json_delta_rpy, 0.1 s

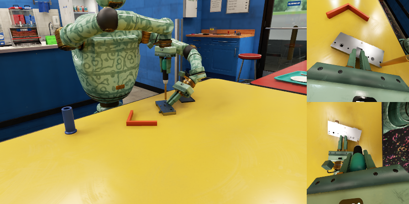R 421 120 181, 0 0 -100, -100 -1 0, 34. L 490 86 31, -20 -77 -61, -97 25 0, 12. Base. Camera 1215 -626 411, -72 60 -35, 65 76 -3

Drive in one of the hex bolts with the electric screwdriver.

{"right": {"position": {"x": -0.3, "y": 0.4, "z": -1.9}, "rotation": {"roll": -0.4, "pitch": 0.0, "yaw": 0.0}, "grip": 0.22}}
